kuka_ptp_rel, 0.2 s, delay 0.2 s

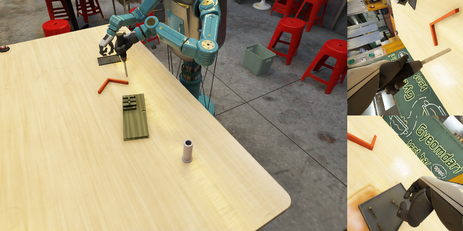R joints 33 37 -33 109 25 -71 30, 535 -223 33, 3 0 -100, 99 15 3, 3, tips 18 34 106, 18 60 108, 6 44 74. L joints 75 55 -64 125 23 -65 -12, 597 232 276, 78 46 -43, -49 87 5, 0, tips 68 -95 78, 21 -31 72, 5 -29 62. Torso joints 255. Base. Camera 839 1181 833, -36 -61 -71, -87 50 1

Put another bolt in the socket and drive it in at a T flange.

R: PTP_REL {A1 -1.28, A2 -0.60, A3 -0.21, A4 -1.11, A5 -1.61, A6 1.99, A7 0.72}
R: GRIP(3.4)
